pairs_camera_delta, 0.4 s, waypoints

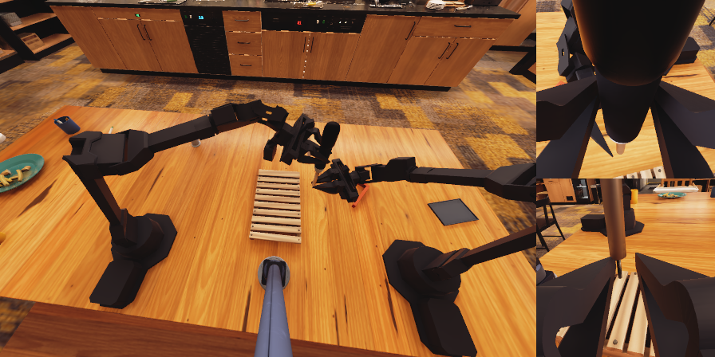R 151 20 568, -98 19 0, -15 -80 59, 14. L 145 -55 453, 85 49 20, -32 77 -56, 29. Camera 659, 0 -59 -81

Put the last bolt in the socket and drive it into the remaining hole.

R: position x=+6 y=-2 z=+1 rotation rx=+0.1 ry=-0.6 rz=+0.1 grip=+1 | L: position x=-1 y=+0 z=+0 rotation rx=-0.1 ry=+0.4 rz=+0.0 grip=-5
